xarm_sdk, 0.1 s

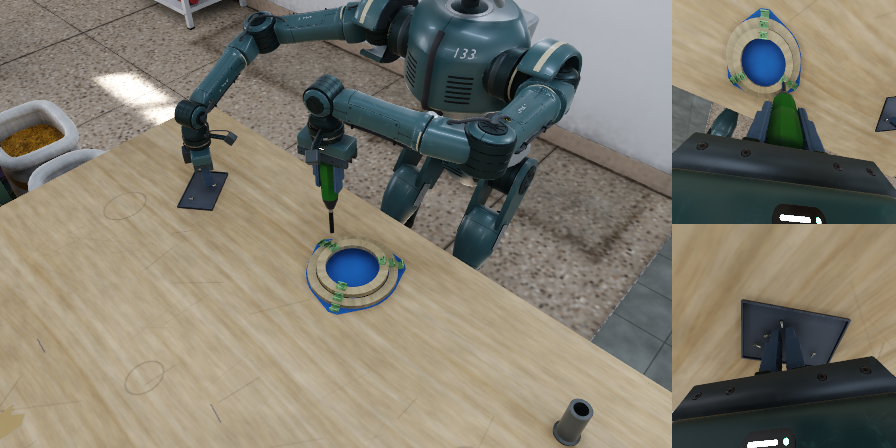R 502 -432 788, 0 0 -100, 51 86 0, 7. L 451 -15 994, 0 0 -100, 26 -97 0, 33. Base. Camera 1043 619 1759, -48 -51 -72, -70 71 -3
right.set_servo_cartesian([502.2, -432.4, 788.4, -179.9, -0.3, 149.3])
right.set_gripper_position(57)
left.set_servo_cartesian([451.3, -15.2, 993.9, -179.9, -0.1, 15.1])
left.set_gripper_position(258)
base.move(0.0, 0.0, 0.0)

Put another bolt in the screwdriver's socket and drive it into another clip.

right.set_servo_cartesian([501.1, -431.5, 782.4, -179.9, -0.3, 151.8])
right.set_gripper_position(67)
left.set_servo_cartesian([451.1, -15.2, 995.1, -179.9, -0.1, 15.1])
left.set_gripper_position(0)
